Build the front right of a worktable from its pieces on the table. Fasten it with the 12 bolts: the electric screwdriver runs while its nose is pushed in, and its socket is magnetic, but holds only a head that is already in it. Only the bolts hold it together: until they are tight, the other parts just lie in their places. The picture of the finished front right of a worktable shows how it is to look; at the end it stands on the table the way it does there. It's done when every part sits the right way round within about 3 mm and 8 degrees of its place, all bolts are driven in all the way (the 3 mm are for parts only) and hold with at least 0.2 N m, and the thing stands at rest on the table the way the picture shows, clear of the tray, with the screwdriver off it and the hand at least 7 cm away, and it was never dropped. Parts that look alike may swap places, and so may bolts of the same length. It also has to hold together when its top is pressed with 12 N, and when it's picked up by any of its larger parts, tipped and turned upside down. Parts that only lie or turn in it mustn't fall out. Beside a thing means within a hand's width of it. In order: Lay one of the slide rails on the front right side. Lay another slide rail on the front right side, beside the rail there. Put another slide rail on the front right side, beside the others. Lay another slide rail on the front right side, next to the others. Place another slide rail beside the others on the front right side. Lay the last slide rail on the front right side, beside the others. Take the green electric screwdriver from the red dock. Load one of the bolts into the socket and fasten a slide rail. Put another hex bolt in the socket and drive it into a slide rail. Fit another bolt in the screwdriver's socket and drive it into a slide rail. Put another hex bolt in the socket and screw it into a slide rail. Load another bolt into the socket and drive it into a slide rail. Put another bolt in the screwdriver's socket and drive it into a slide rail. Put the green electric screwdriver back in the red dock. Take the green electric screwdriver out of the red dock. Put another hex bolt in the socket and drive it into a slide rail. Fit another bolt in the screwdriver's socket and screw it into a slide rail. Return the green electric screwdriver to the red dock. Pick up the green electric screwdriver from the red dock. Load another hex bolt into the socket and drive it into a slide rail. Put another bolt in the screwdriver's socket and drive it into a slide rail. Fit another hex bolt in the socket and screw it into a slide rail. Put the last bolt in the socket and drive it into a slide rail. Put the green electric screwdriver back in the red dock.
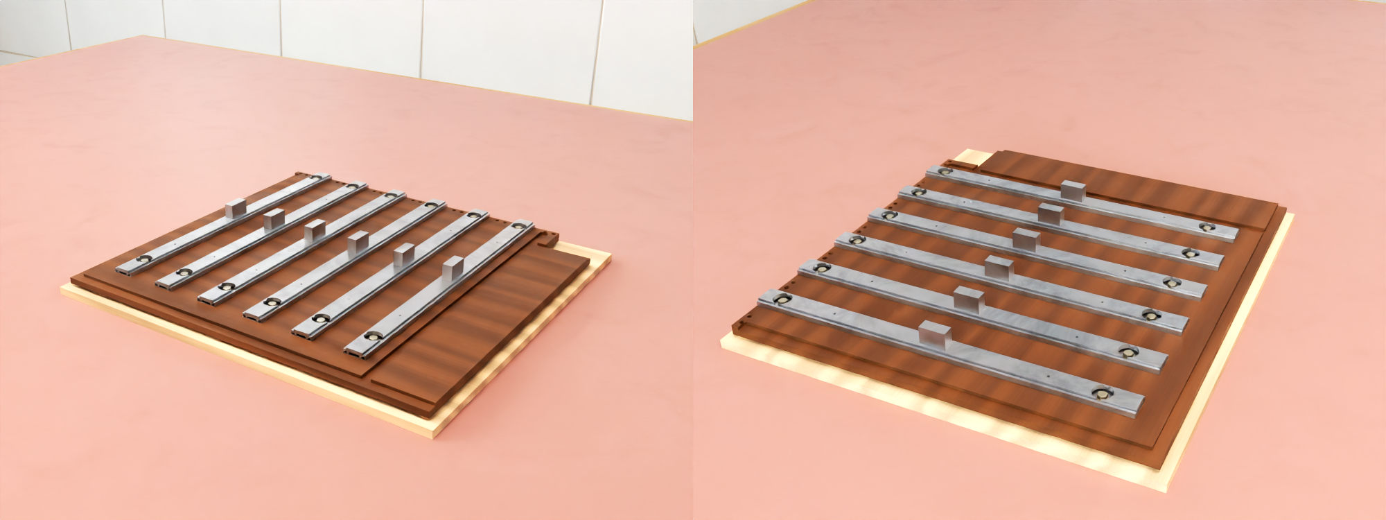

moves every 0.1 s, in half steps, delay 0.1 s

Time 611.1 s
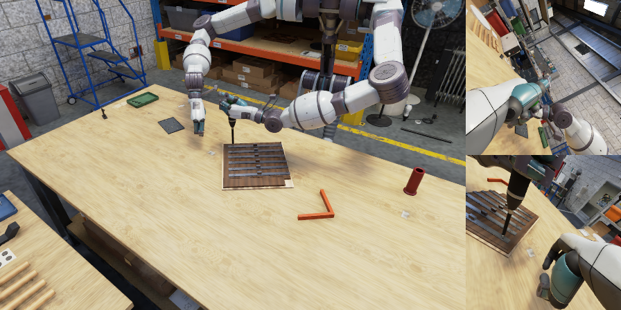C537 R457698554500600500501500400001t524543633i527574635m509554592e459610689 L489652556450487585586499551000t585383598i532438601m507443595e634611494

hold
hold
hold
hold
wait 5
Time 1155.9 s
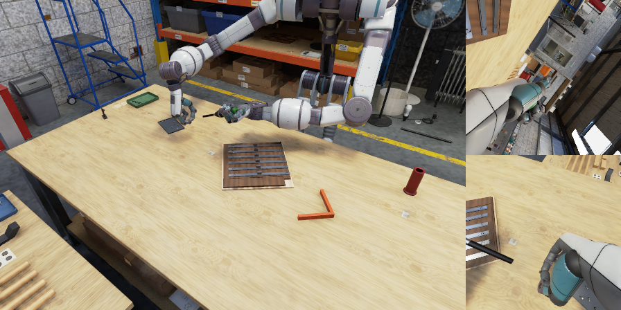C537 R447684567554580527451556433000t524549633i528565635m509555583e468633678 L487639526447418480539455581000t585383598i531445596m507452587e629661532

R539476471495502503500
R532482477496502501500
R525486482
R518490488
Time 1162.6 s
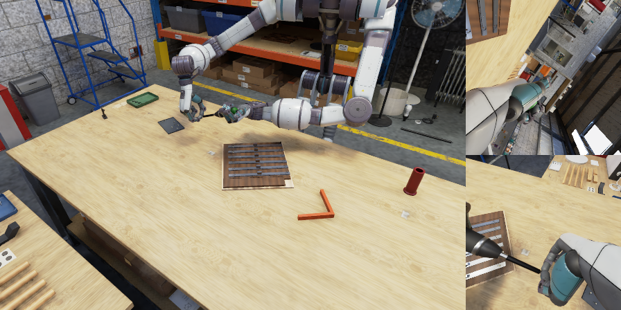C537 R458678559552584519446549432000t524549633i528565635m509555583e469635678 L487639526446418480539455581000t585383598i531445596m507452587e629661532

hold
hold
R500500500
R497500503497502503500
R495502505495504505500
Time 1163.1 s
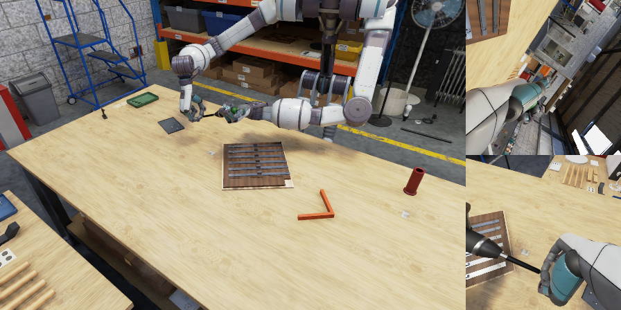C537 R458678559552584518445548432000t524549633i528565635m509555583e469635678 L487639526446418480539455581000t585383598i531445596m507452587e629661532

R493504508
R495506507
R497502505
hold
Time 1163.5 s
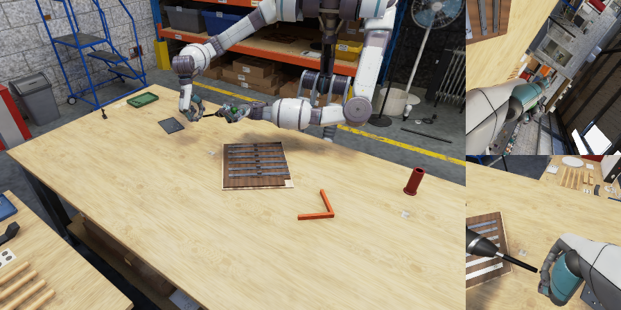C537 R457679560550585516443546432000t524549633i528565635m509555583e470635681 L487639526447418480539455581000t585383598i531445596m507452587e629661532

R500500500
hold
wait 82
R503498497498500500500
R505498495497502503500
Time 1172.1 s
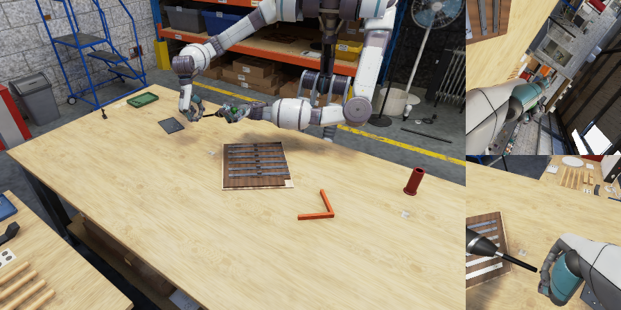C537 R457679560550585516443546432000t524549633i528565635m509555583e470634681 L487639526447418480539455581000t585383598i531445596m507452587e629661532

R505498497497502503500
R504496499
R503496497502500500500
R503498495503498497500
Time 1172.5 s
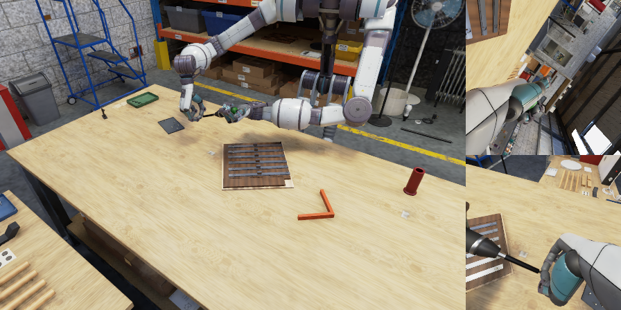C537 R458678559549586514442544431000t524549633i528565635m509555583e470635682 L487639526447418480539455581000t585383598i531445596m507452587e629661532

R501500496503498497500
R500500498503498497500
hold
R502500500502498498500
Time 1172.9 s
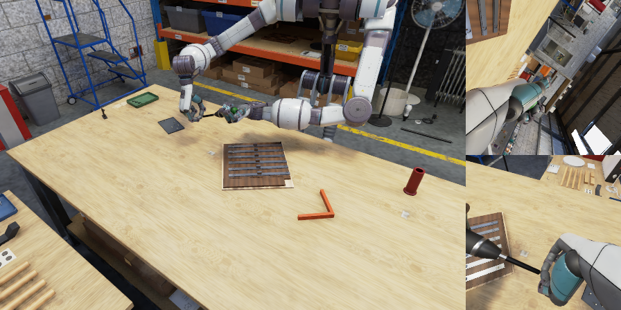C537 R458678559551585517444547432000t524549633i528565635m509555583e470635679 L487639526447418480539455581000t585383598i531445596m507452587e629661532

R502500500503498497500
R502498500503498497500t500503499
R502498498503498497500
hold
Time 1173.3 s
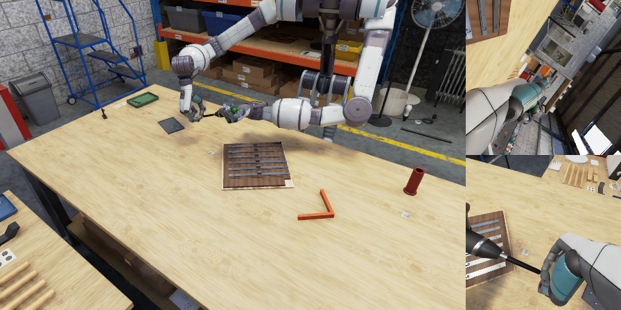C537 R458678559552583519446549432000t524549633i528565635m509555583e469635678 L487639526446418480539455581000t585383598i531445596m507452587e629661532

R502500500504498499500t501502498
R502500500504498499500i500498499
R500500500503498497500
R500500500502498498500
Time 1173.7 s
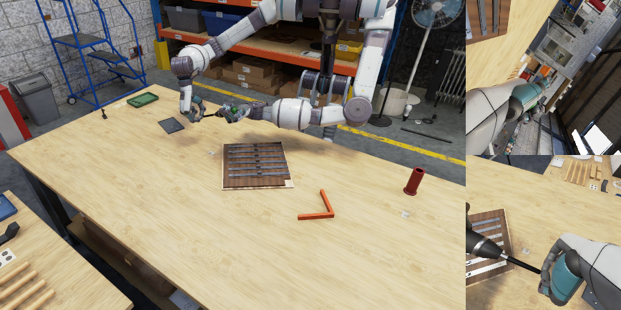C537 R459678559553582522447552433000t524549633i528565635m509555583e469635676 L487639526446418480539455581000t585383598i531445596m507452587e629661532

hold
hold
R500498500
hold
hold
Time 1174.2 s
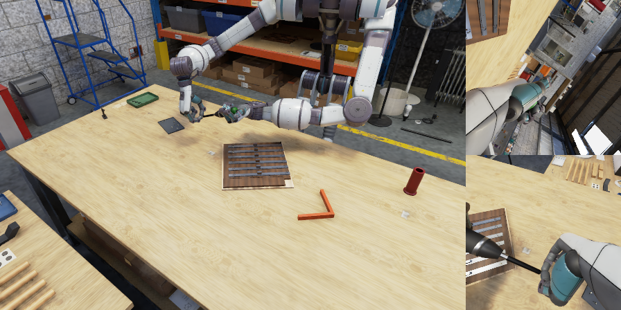C537 R458678559553582523448552432000t524549633i528565635m509555583e469635675 L487639526446418480539455581000t585383598i531445596m507452587e629661532

hold
R498500502498502502500
R497502505495502503500
R495502505495502503500
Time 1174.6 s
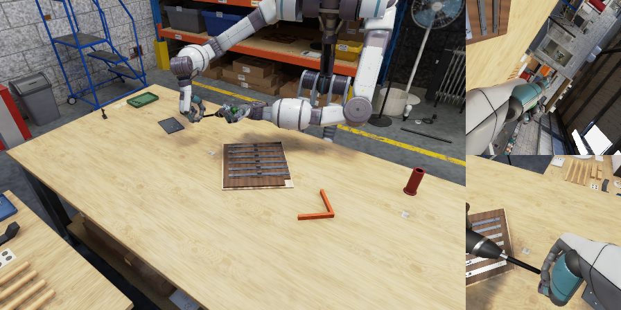C537 R458678559553582522447551432000t524549633i528565635m509555583e469635676 L487639526446418480539455581000t585383598i531445596m507452587e629661532

R493504506
R495504505
hold
hold
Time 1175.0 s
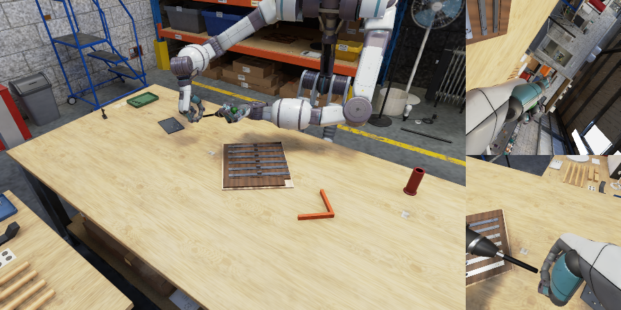C537 R457679560552583520446550432000t524549633i528565635m509555583e469635678 L487639526447418480539455581000t585383598i531445596m507452587e629661532

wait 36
Rt501502499
hold
hold
hold
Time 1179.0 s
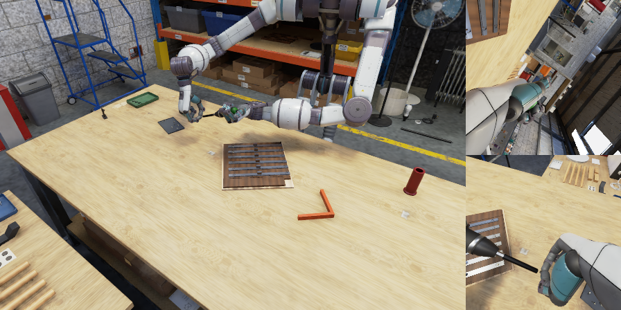C537 R457679560552583520446550432000t524549633i528565635m509555583e469635678 L487639526447418480539455581000t585383598i531445596m507452587e629661532

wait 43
R502498498
R505496497502500500500
R505496497
R506498499502498498500
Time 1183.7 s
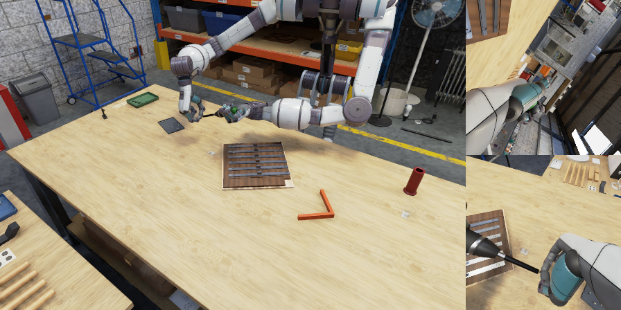C537 R458678559552583520446550432000t524549633i528565635m509555583e469635677 L487639526447418480539455581000t585383598i531445596m507452587e629661532

R504500499505496495500
R502500498507496494500
R499498496507496496500
R500500498505498497500
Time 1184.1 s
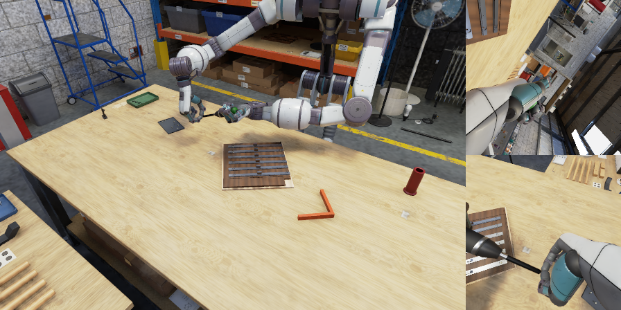C537 R458678559554581524450554433000t524549633i528565635m509555583e469635675 L487639526447418480539455581000t585383598i531445596m507452587e629661532

R500500500503498497500
hold
R500500500502498498500
R502500500503498497500
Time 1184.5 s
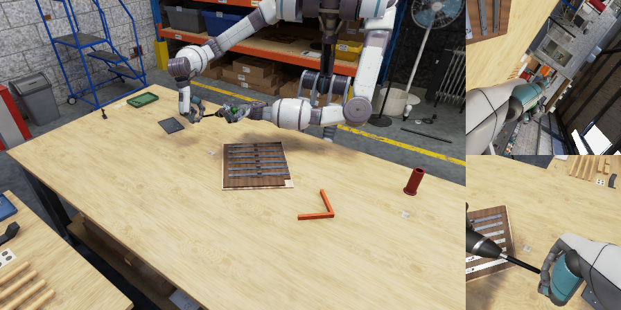C537 R458678559555579527452557433000t524549633i528565635m509555583e468635672 L487639526447418480539455581000t585383598i531445596m507452587e629661532

R502500498
R502498498504498499500
R502498500503498497500
R502500500503498497500
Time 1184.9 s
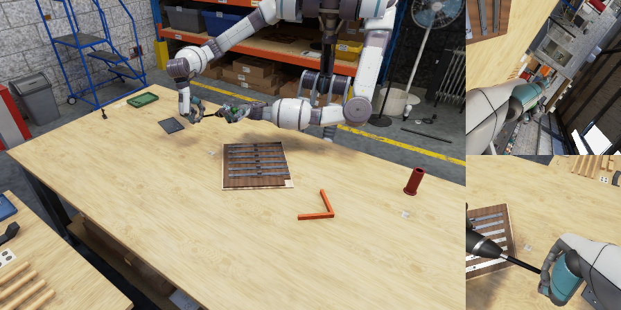C537 R458678559556577530453559434000t524549633i528565635m509555583e468635670 L487639526447418480539455581000t585383598i531445596m507452587e629661532

R502500500503498497500
hold
R500498498
hold
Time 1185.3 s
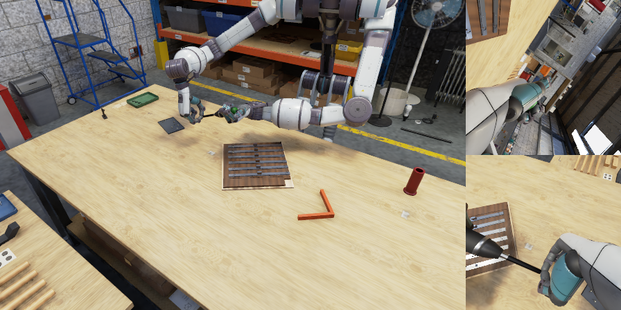C537 R459678559557576532455561435000t524549633i528565635m509555583e467635669 L487639526446418480539455581000t585383598i531445596m507452587e629661532

hold
hold
hold
hold
R498500502498500500500
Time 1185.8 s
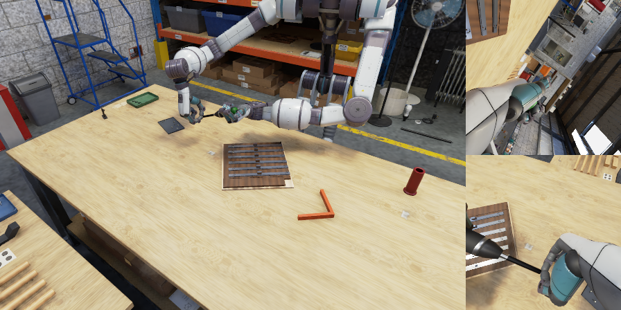C537 R459678559557576532455561435000t524549633i528565635m509555583e467635669 L487639526446418480539455581000t585383598i531445596m507452587e629661532

R497500505495502503500
R495502505
R493504506498502502500
R493506504
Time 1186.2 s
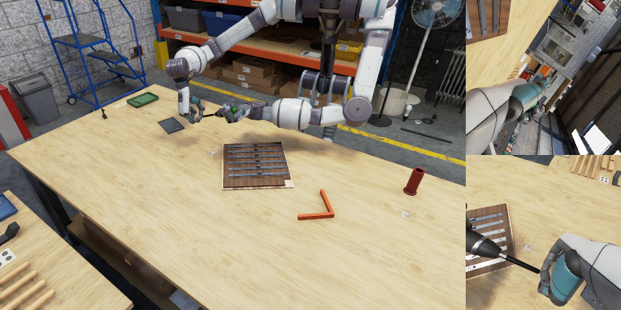C537 R458678559556578529454559434000t524549633i528565635m509555583e468635671 L487639526447418480539455581000t585383598i531445596m507452587e629661532

hold
R500500500
hold
hold
hold
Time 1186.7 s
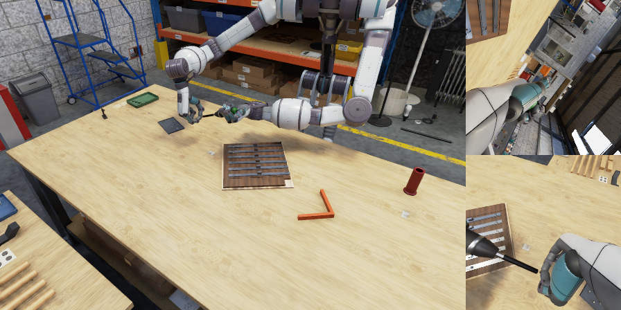C537 R457679559556578529453559434000t524549633i528565635m509555583e468635671 L487639526447418480539455581000t585383598i531445596m507452587e629661532

hold
hold
hold
hold
hold
hold
hold
hold
hold
hold
hold
Ri500498499
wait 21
Rt500502500
hold
hold
Rt500502499
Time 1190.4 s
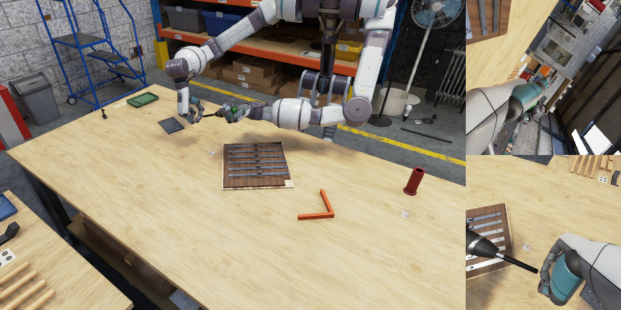C537 R457679559556578529453559434000t524549633i528565635m509555583e468635671 L487639526447418480539455581000t585383598i531445596m507452587e629661532

Ri501497498
hold
hold
hold
hold
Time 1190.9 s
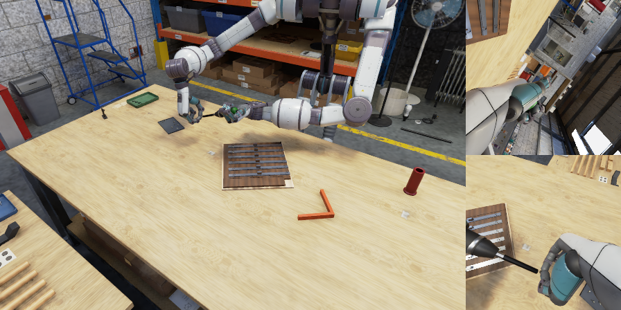C537 R457679559556578529453559434000t524549633i528565635m509555583e468635671 L487639526447418480539455581000t585383598i531445596m507452587e629661532

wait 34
R500500500498500500500
R502496500493504506500
R504494501488508509500
R506494501486508511500
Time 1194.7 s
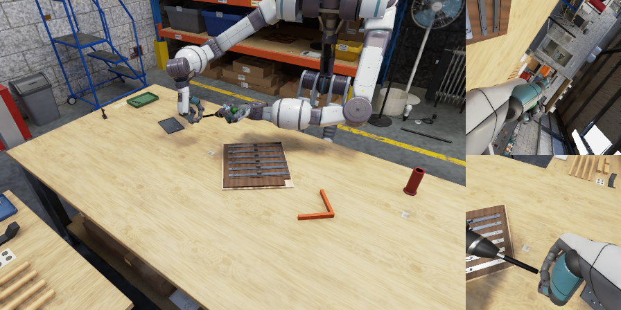C537 R457678559554580525450555433000t524549633i528565635m509555583e468635673 L487639526446418480539455581000t585383598i531445596m507452587e629661532

R506496501486508511500
R504496499490506508500
R504498499493504504500
R502500500498502500500t501502499
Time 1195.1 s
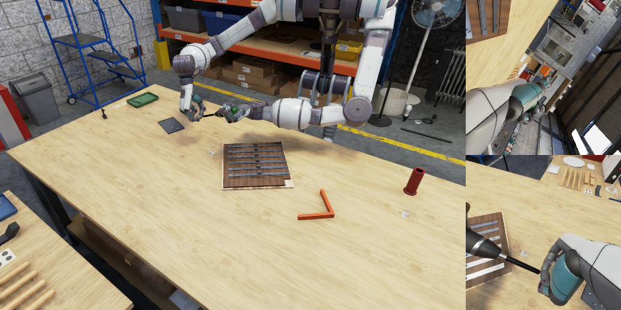C537 R458678559550585516443546431000t524549633i528565635m509555583e469634679 L487639526447418480539455581000t585383598i531445596m507452587e629661532

R502502500502500498500
R503500497503498497500
hold
R502498500503498497500
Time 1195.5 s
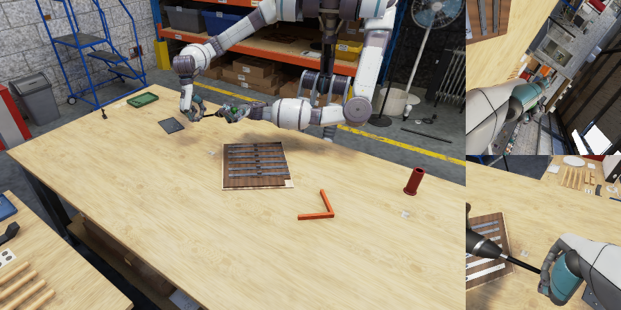C537 R458678558550585517444547432000t524549633i528565635m509555583e470635679 L487639526446418480539455581000t585383598i531445596m507452587e629661532

R500498502503498497500
R500498500503498497500
hold
R502500498502498498500
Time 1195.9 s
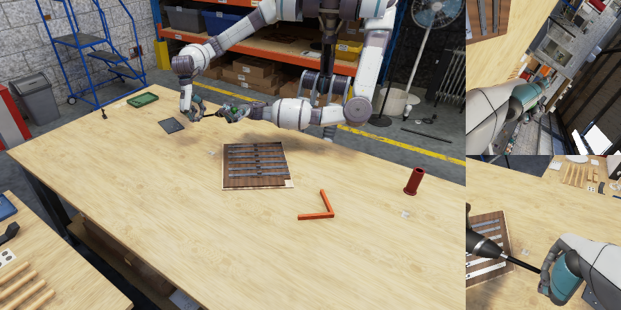C537 R458678559552583519446549432000t524549633i528565635m509555583e469635678 L487639526446418480539455581000t585383598i531445596m507452587e629661532

R502500500503498497500
R502498500503498497500
R502498500504498499500
R500500500502498500500
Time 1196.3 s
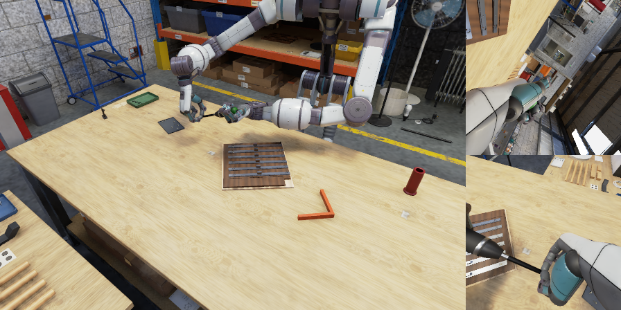C537 R459678559553582522448552432000t524549633i528565635m509555583e469635676 L487639526446418480539455581000t585383598i531445596m507452587e629661532

hold
hold
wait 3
R498500502498502502500
R497502503495504505500
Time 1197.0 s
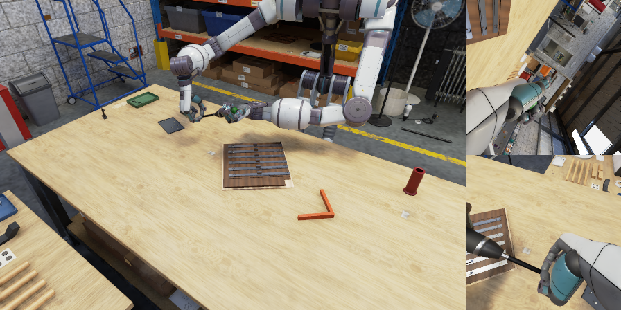C537 R459678559553582522448552432000t525549633i528565635m509555583e469635675 L487639526447418480539455581000t585383598i531445596m507452587e629661532

R495502505
R493504508i500498499
R495506505498500500500
Rt500502499
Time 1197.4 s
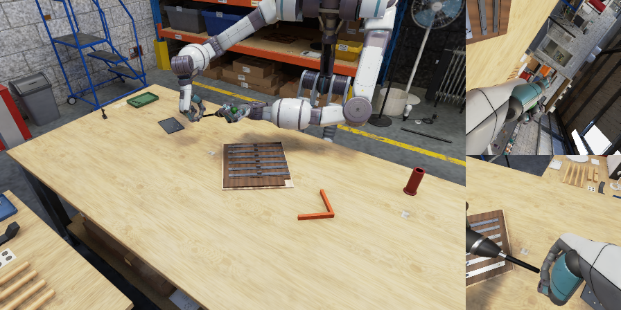C537 R457678560552583520446550432000t525550633i528563634m509555583e469634678 L487639526447418480539455581000t585383598i531445596m507452587e629661532

R500500500
hold
hold
hold
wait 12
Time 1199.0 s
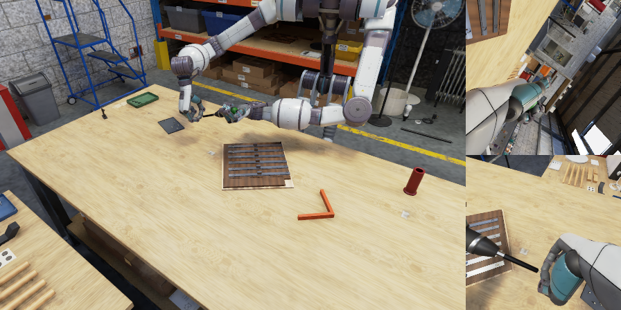C537 R457679560551584519446549432000t525550633i528564634m509555583e469634679 L487639526447418480539455581000t585383598i531445596m507452587e629661532

hold
hold
hold
hold
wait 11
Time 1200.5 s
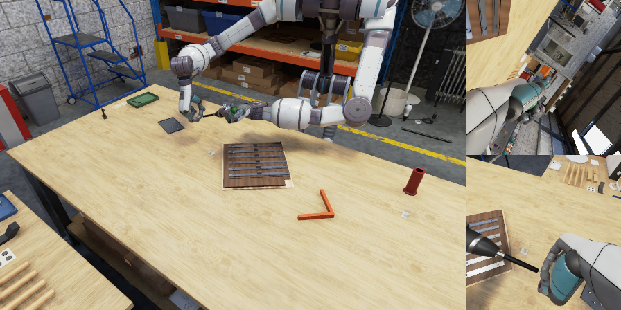C537 R457679560551584519446549432000t525550633i528564634m509555583e469634679 L487639526447418480539455581000t585383598i531445596m507452587e629661532

hold
hold
hold
hold
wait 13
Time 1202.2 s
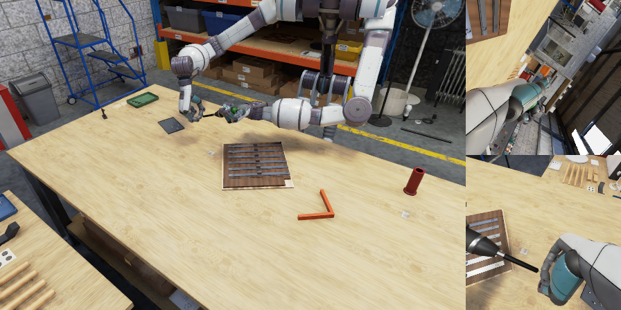C537 R457679560551584519446549432000t525550633i528564634m509555583e469634679 L487639526447418480539455581000t585383598i531445596m507452587e629661532

hold
hold
hold
hold
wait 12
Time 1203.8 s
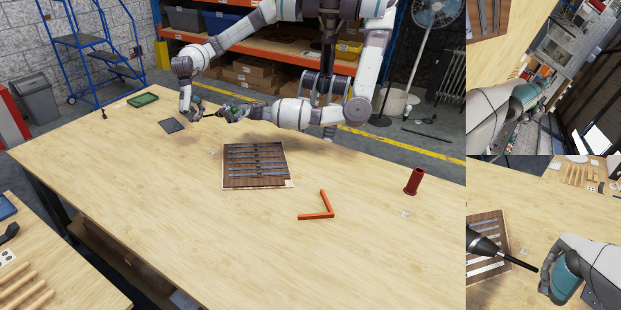C537 R457679560551584519446549432000t525550633i528564634m509555583e469634679 L487639526447418480539455581000t585383598i531445596m507452587e629661532

hold
hold
hold
hold
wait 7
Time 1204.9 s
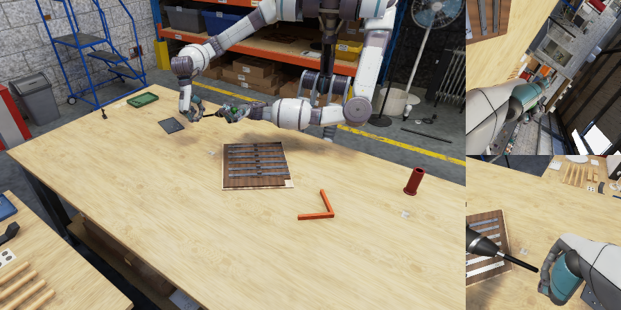C537 R457679560551584519446549432000t525550633i528564634m509555583e469634679 L487639526447418480539455581000t585383598i531445596m507452587e629661532

hold
hold
hold
hold
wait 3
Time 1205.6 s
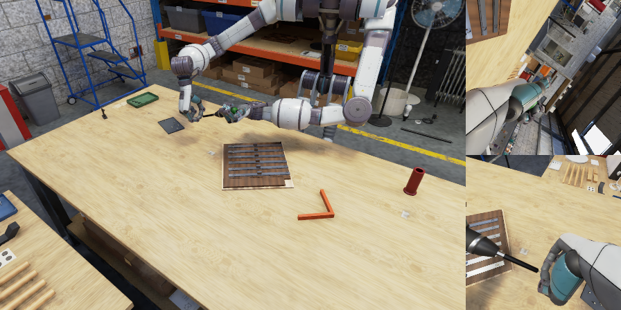C537 R457679560551584519446549432000t525550633i528564634m509555583e469634679 L487639526447418480539455581000t585383598i531445596m507452587e629661532

hold
hold
hold
hold
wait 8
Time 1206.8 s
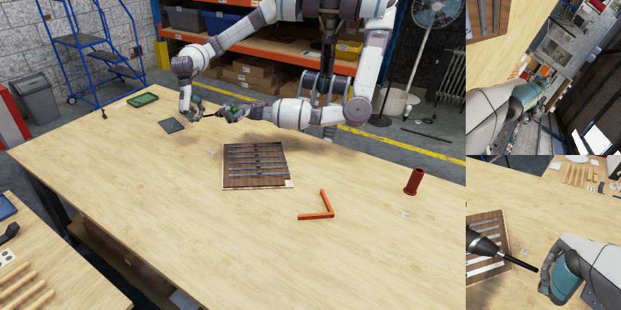C537 R457679560551584519446549432000t525550633i528564634m509555583e469634679 L487639526447418480539455581000t585383598i531445596m507452587e629661532

hold
R498500500t500502499i500499500 L502498500
R497506503500498500500t500500499i500502500m500500503 L512498499495502495500
R500512500497492503500t500496500i499507501m500500507 L525500501490504490500
R523514483493482506500t500494500i499509501m499500509 L534502499487506487500
R548512465490472508500t500494501i499508501 L540504497484508485500m501499495
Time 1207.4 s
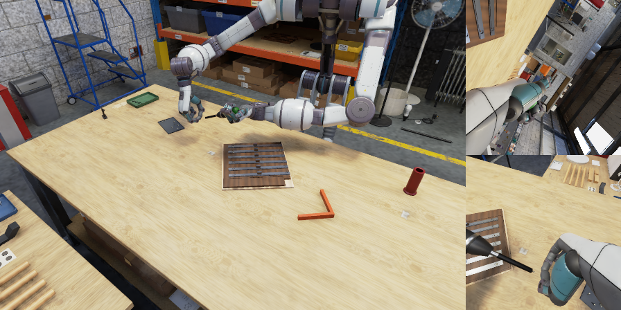C537 R457680560550584520447548430000t524549633i528566635m509554586e469634679 L489639526443419484538457582000t585383598i531445596m507452587e633660530

R558512454486468509500 L546506496480508482500
R557510453484466510500m500500501 L551506497475510479500
R561512452484464510500t500499500 L553504499475510479500e574460445
R561514450486466509500 L553504499475510479500
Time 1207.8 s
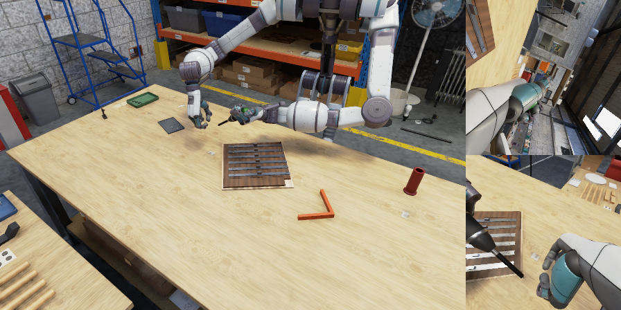C537 R467683551540589522462538415000t524543634i527574636m508555593e471639674 L498641526432426499538464585000t585383598i531445595m507452587e647656521

R559516452485466507500 L553504499474512477500
R559516452483466508500 L553502499474512477500
R559518454484466510500 L553500499472512477500
R559520454484464510500 L551500499472512477500
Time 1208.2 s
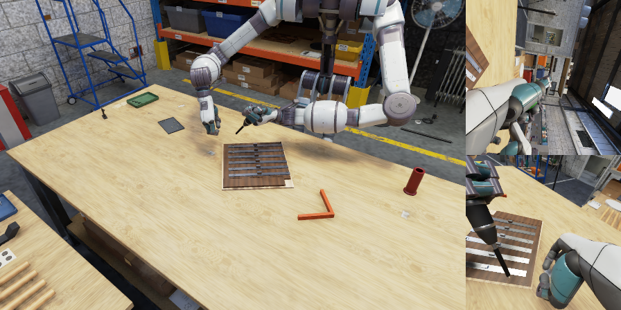C537 R479686541528594520484526405001t524543633i527574636m508554593e474644667 L509642527422440516539473588000t585383598i531445595m507452587e663647511

R560518456484464510500 L551502499474510477500
R558518458486466509500 L551504499474510477500e564438467
R558518456486466509500 L551502499472512477500
R555520453483466508500 L551498497472512477500
